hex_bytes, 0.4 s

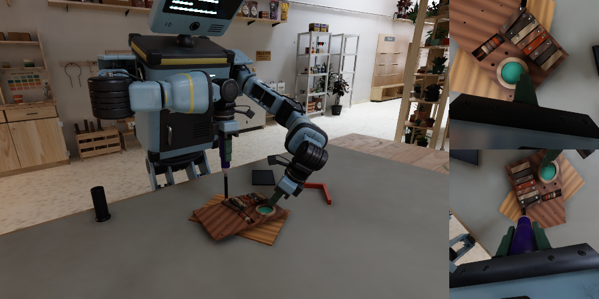R -7 275 770, 0 100 0, 39 0 -92, 34. L 141 428 730, -47 85 23, 44 0 90, 0. Base. Camera 472, -1 31 95, 100 3 0

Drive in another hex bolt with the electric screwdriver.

800800800800800800D0F800800800800800800FF8800800800
